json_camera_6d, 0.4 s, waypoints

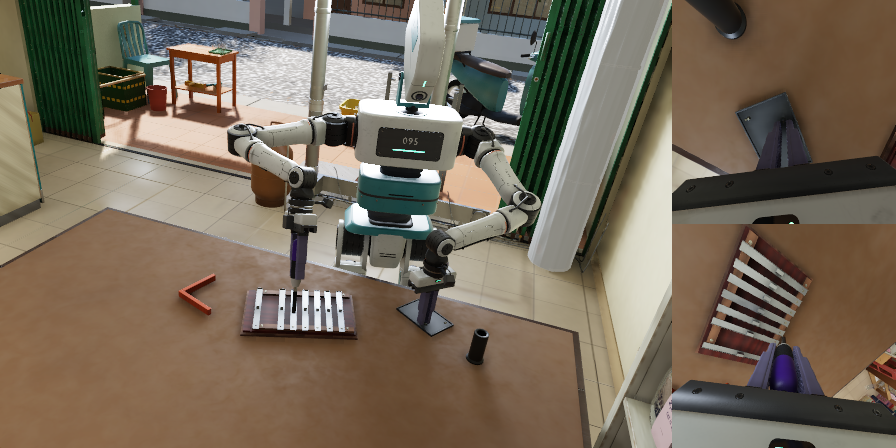R -105 135 1407, -6 100 8, 42 10 -90, 30. L 258 279 1526, -9 88 46, -91 11 -39, 10. Base. Camera 1703, 9 -88 -46
{"right": {"position": [-0.105, 0.135, 1.407], "rotation": [0.904, 0.026, 0.427, 0.423, 0.096, -0.901], "gripper": 0.030}, "left": {"position": [0.258, 0.279, 1.526], "rotation": [0.399, 0.460, -0.793, -0.912, 0.113, -0.394], "gripper": 0.010}, "base": [0.000, 0.000, 0.000]}

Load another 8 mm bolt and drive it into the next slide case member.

{"right": {"position": [-0.105, 0.134, 1.407], "rotation": [0.904, 0.026, 0.427, 0.423, 0.096, -0.901], "gripper": 0.021}, "left": {"position": [0.259, 0.280, 1.527], "rotation": [0.399, 0.459, -0.793, -0.912, 0.112, -0.394], "gripper": 0.000}, "base": [0.000, 0.000, 0.000]}
